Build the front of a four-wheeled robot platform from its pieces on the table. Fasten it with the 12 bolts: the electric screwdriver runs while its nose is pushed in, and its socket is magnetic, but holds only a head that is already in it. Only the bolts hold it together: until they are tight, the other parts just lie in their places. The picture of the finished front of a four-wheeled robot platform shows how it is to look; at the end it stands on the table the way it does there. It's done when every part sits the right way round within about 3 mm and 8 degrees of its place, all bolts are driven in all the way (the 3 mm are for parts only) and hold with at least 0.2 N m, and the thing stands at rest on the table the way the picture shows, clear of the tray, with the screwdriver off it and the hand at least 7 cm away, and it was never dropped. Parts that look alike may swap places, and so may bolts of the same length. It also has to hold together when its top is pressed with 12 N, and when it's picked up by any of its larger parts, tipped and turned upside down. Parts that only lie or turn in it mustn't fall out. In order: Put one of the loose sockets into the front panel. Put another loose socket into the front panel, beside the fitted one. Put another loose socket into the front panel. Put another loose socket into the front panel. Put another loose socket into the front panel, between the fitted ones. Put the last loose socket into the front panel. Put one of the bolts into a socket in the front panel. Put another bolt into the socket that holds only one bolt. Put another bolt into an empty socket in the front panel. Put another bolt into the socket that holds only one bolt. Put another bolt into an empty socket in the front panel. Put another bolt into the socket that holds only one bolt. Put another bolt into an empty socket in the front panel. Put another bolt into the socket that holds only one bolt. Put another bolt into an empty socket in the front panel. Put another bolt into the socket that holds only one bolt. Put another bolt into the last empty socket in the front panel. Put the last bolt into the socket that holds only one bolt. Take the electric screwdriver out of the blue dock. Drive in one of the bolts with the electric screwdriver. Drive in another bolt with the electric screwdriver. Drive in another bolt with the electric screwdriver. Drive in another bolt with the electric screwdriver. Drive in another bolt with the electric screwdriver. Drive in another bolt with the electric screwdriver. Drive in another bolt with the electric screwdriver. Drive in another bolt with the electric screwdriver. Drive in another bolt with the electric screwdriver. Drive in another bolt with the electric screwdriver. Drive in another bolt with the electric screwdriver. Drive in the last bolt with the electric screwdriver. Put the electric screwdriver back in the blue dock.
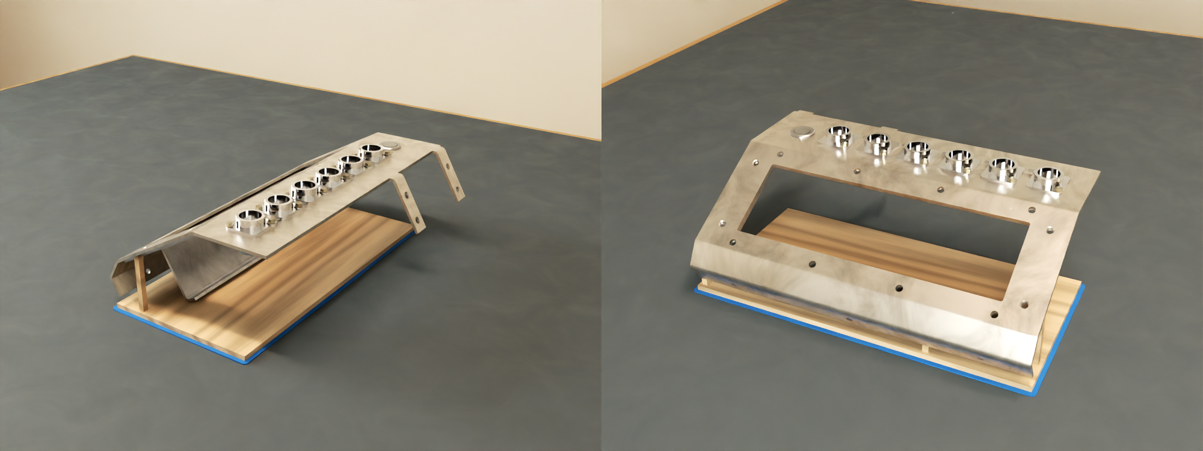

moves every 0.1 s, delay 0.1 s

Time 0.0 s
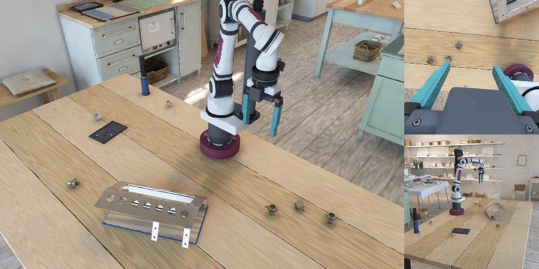C537 R536630432501600500426500567080

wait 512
R505505499
R513512497
R523521495500499500500
R531529494501498499466
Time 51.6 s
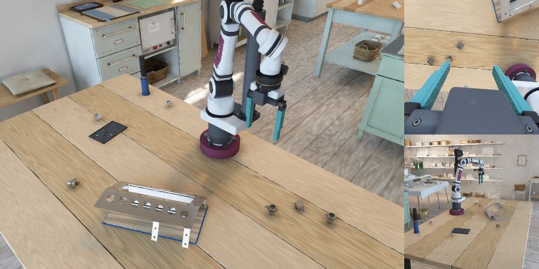C537 R541635431500600501426500567080

R537535494502496498500
R541538493503495497500
R542539492503495496500
R541538492503495496500
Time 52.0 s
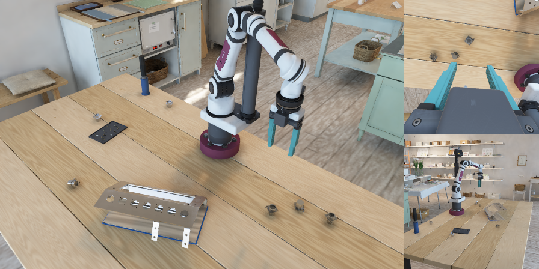C537 R557650428502600505422499563046

R540538492502495496500
R540537492502495496500
R541538491503495496500
R541540490503494496500
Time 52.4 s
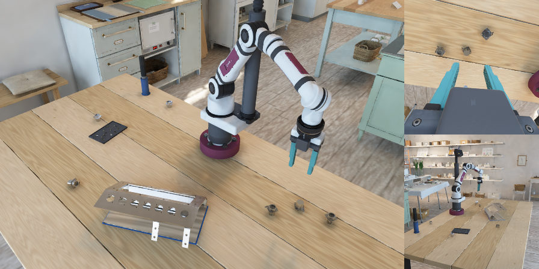C537 R574666425505599511418498557046

R541541491502494496500
R539539494502495496500
R539538495503495496500
R538537493502495496500
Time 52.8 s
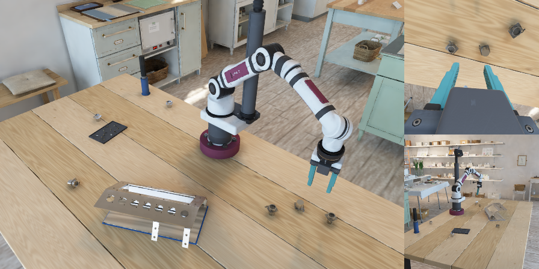C537 R590682423508598516414499550046

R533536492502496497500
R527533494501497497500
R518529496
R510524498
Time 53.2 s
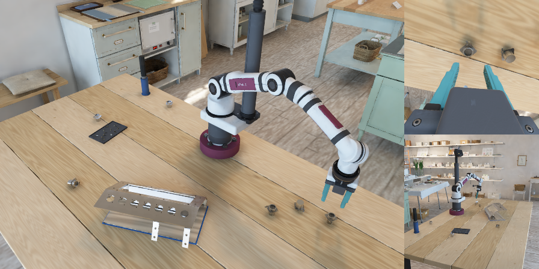C537 R601696421509598519411499546046

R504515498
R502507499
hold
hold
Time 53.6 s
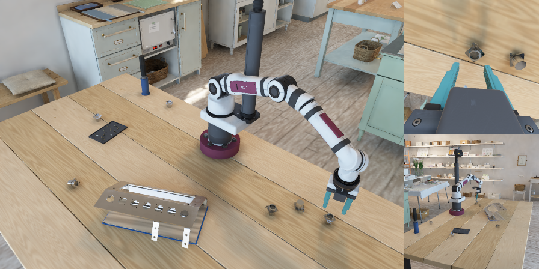C537 R602700421510598519411500546046

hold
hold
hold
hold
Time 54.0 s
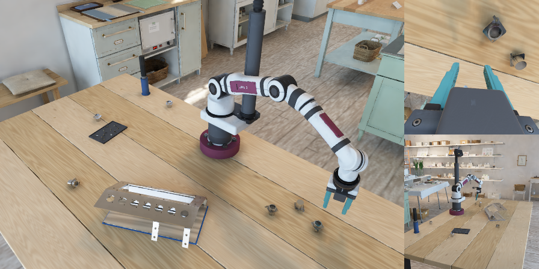C537 R602700420510598519411501546046

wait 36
R499499499
R495492497
R488486494499499501500
R478486487495498503500
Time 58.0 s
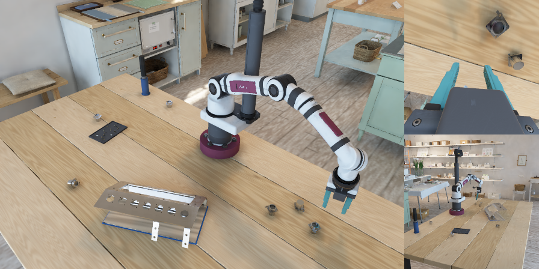C537 R600697419510598518411501546046

R469491481490497505500
R467499480488496506500
R470506483489497506500
R480512489493498505500
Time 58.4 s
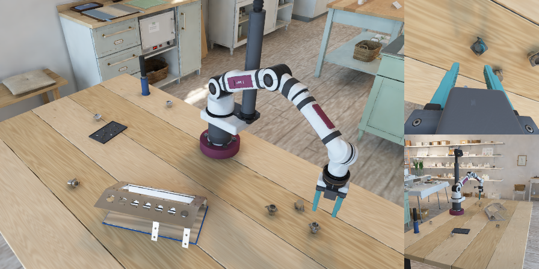C537 R587696411503600504409501542046

R491514495496499503500
R498511499
hold
hold
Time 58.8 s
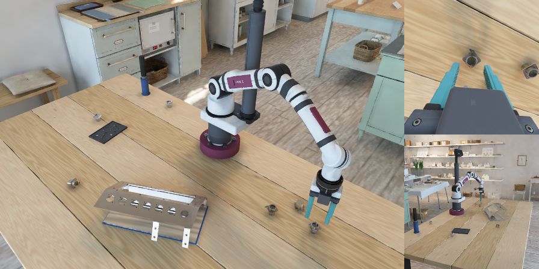C537 R585700410500600500409500541046

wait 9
R500501499
R499506498
R497511497
R498512498
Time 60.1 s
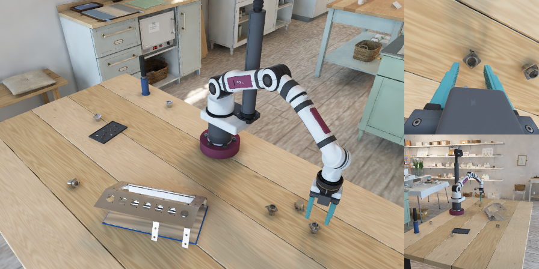C537 R585702410500600500409500541046

R499510500
R500507500
R500506500
hold
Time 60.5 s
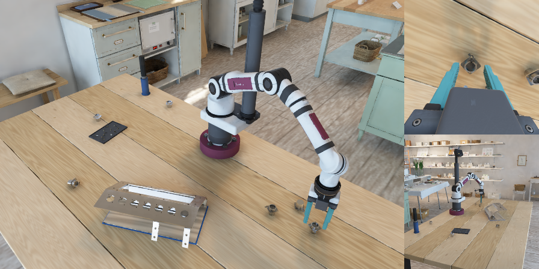C537 R584705409500600500409500541046

R500502499
R500501499500499500470
hold
R500500500500500500500
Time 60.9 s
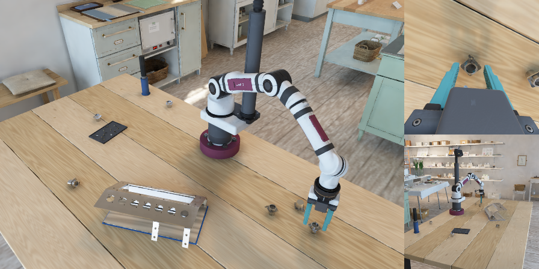C537 R584706409500600500409500540036

hold
hold
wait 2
R501500500500500500490
hold
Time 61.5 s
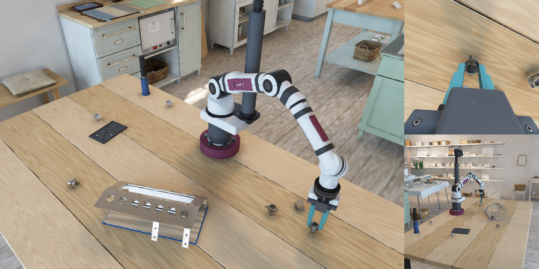C537 R584706409500600500409500541024

hold
R500500500
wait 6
R500497500
R498487501
R493476501
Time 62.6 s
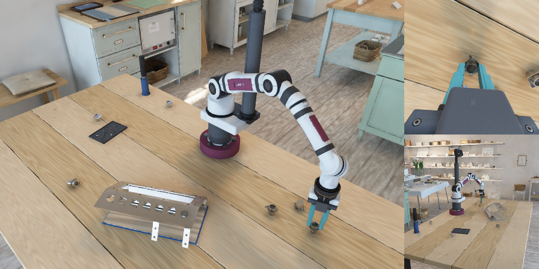C537 R584705409500600500409500541024

R481468500501497501500
R469465499501494502500
R460467498500491503500
R455471497500488505500
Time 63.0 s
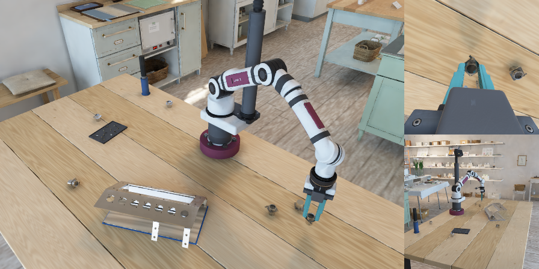C537 R575692409500600500407500535024

R452476499500486505500
R450479501500486505500
R449481501500486505500
R449483500501486506500
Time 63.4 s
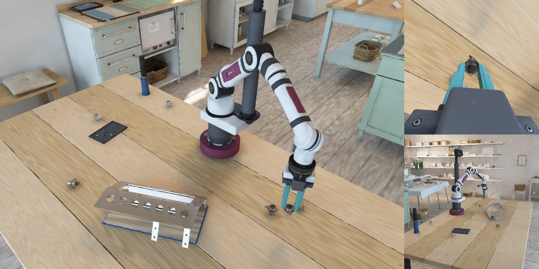C537 R556683408495600498402495517024

R447486500501486506500
R445488500500486505500
R443489501500485505500
R443491502500485505500
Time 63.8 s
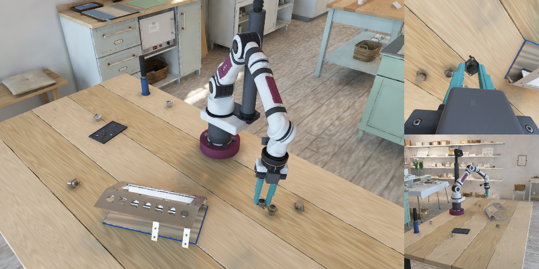C537 R534677408490599496401490497024

R445493501500486505500
R446494499500486506500
R445493498500486506500
R445493498500486505500
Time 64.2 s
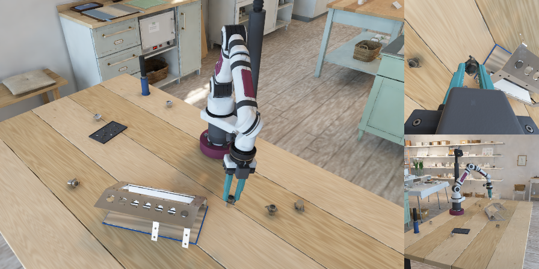C537 R511674408485599493404483477024

R446492499500486505500
R447492500500486505500
R448494501500487505500
R452497502500490504500
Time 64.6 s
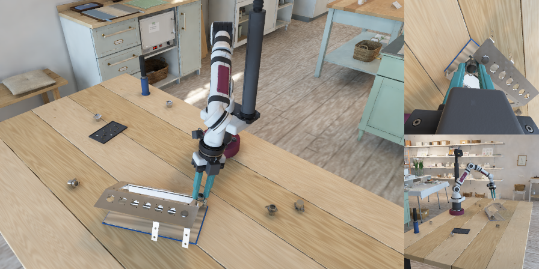C537 R489671407481598489412478458024

R461505501499493503500
R471513501500496502500
R484517501500498502500
R493515500
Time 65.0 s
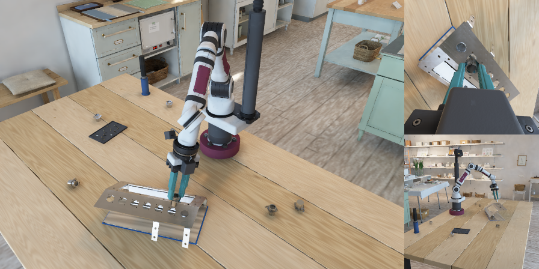C537 R475674408480597487416476451024

R498509500
hold
hold
hold
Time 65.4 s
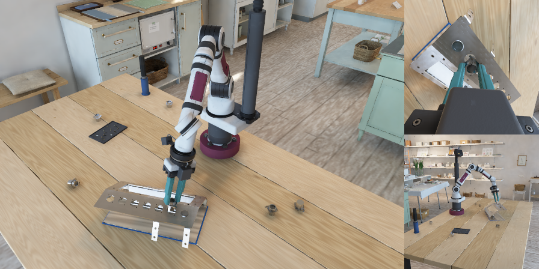C537 R474678408479597487417475451024

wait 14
R500501498500500502500
R501503497500500503500
R501504498
R501504500
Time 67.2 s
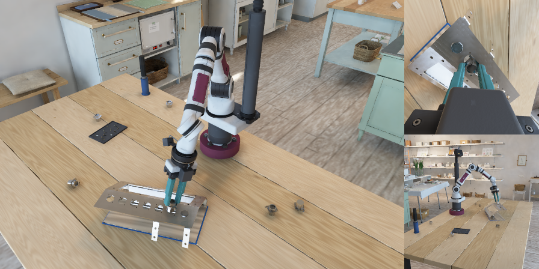C537 R474679407476596487417473451024

R501503500
hold
R501501500
R501501501501500500500
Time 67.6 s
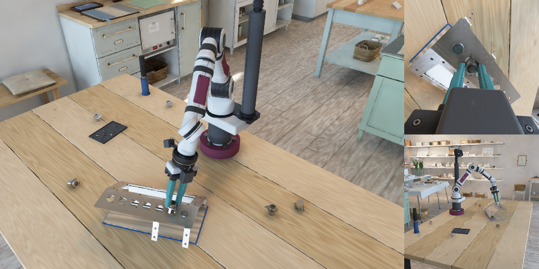C537 R474680407476596487417473451024

R501501500501500499500
R501501500502500497500
R500502500503500495500
R499501500504500493500
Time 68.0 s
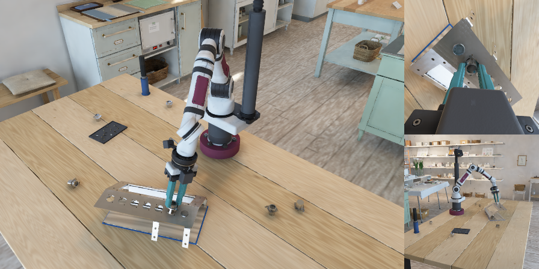C537 R475680407480597489417477450024

R499501499505500492500
R498502499505500491500
R498503498505500492500
R498503499504500492500
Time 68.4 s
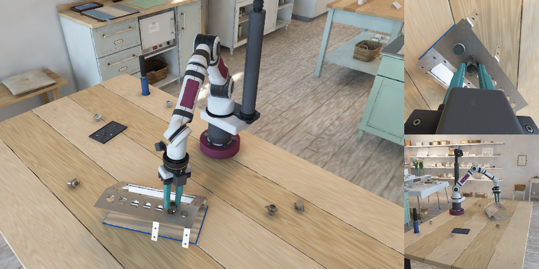C537 R474681406492600497415491449024

R498504499503500494500
R499505500502500497500
R500505500501500499500
R500506500
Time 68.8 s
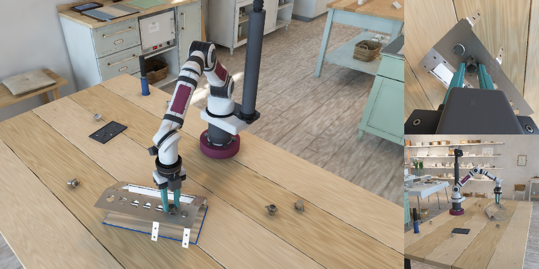C537 R474683406498600500414498448024

R500505500
R500504499
R500503499
R500502499
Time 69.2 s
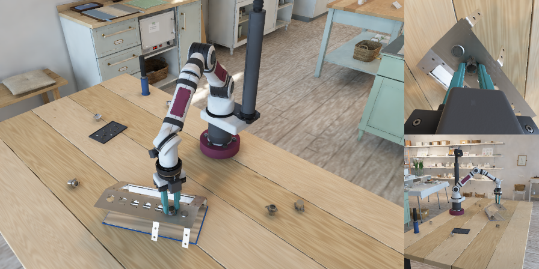C537 R474685406498600500414499448024

R500502500
R499503500
hold
hold
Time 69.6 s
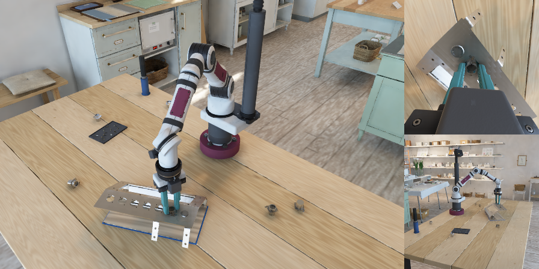C537 R473685406499600500414499448024

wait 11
R500502500500500501515
R500501500500500501504
R500500500
hold
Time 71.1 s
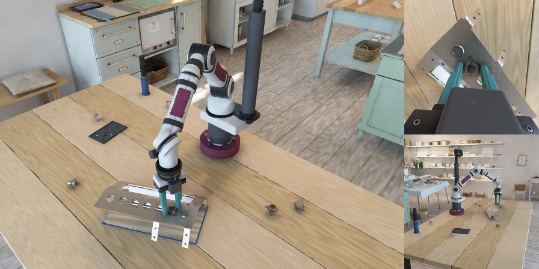C537 R473685406498600500414498448033

hold
hold
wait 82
R500496500
R500492499
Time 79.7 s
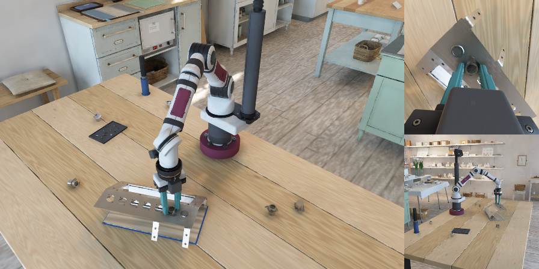C537 R474684406498600500414498448028

R504487500
R510483502500499500500
R525486506500494500500
R540493510500488499518
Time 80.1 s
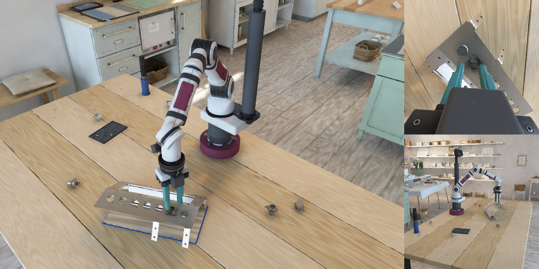C537 R478678407498600500416498446028

R549500511501482499500
R551504511501477499500
R552504511501474499500
R553504511501473499500
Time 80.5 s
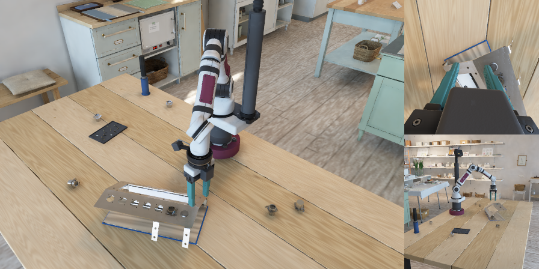C537 R499679412498600499436498423046

R553504511501473498500
R553505511501473498500
R553508513501473498500
R554510514501473499500
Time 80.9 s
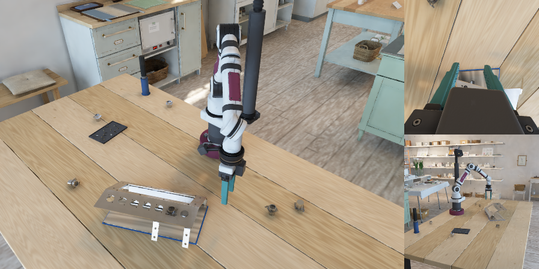C537 R521681417499600500470499405046

R552512514500473498500
R550514514500473498500
R548518514501474498500
R546522515501475499500
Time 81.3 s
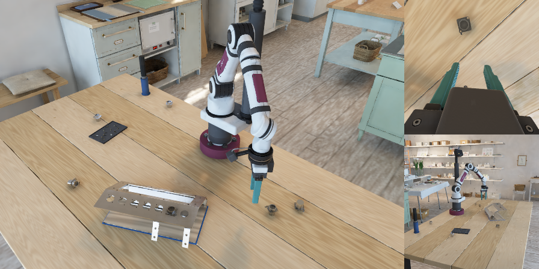C537 R541687423499600499507500400046

R538525513501480499500
R528525510500486498500
R517524506500493498500
R508522503500497499500
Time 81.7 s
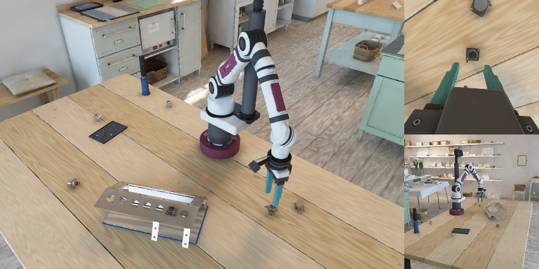C537 R553697427500600500528500404046

R503515501
hold
hold
hold
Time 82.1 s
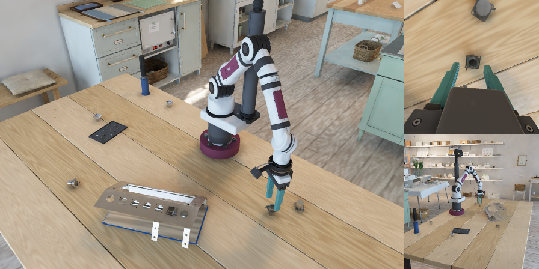C537 R554701428500600500529500404046

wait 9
R500504499
R500509498499500501500
R500510498
R500509499
